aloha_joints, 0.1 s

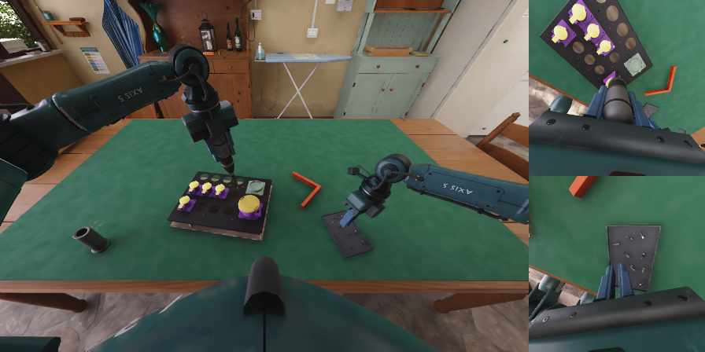R joints 70 62 -88 106 -87 72 13, 402 -250 60, -11 26 -96, 45 -85 -28, 8. L joints 90 33 -77 92 -86 95 -91, 494 109 250, 3 -15 -99, 49 -86 14, 35. Torso joints 364. Base. Head 0 44. Camera 112 0 536, 72 0 -70, 0 -100 0
[1.576, 0.569, -1.337, 1.601, -1.509, 1.665, -1.590, 0.32, 1.227, 1.090, -1.528, 1.845, -1.522, 1.259, 0.220, 0.07, 0.364, 0.000, 0.000, 0.000, 0.001, 0.769]

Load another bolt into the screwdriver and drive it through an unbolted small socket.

[1.584, 0.570, -1.375, 1.466, -1.552, 1.711, -1.867, 0.23, 1.260, 1.073, -1.574, 1.844, -1.603, 1.284, 0.499, 0.08, 0.367, 0.000, 0.000, 0.000, 0.001, 0.768]
